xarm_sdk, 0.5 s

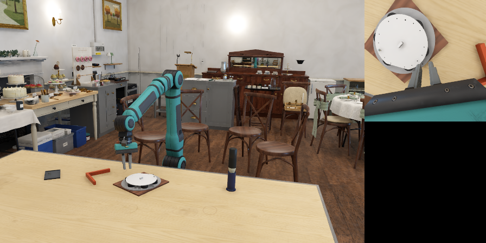R 551 -324 71, 18 4 -98, 15 -99 -1, 18. Base. Camera 2099 -322 671, -96 17 -23, 18 98 2
arm.set_servo_cartesian([550.7, -323.6, 71.4, -179.3, -10.5, 8.5])
arm.set_gripper_position(140)
base.move(0.0, 0.0, 0.0)

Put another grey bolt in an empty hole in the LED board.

arm.set_servo_cartesian([509.3, -458.8, 70.7, -179.6, -6.7, -10.2])
arm.set_gripper_position(183)
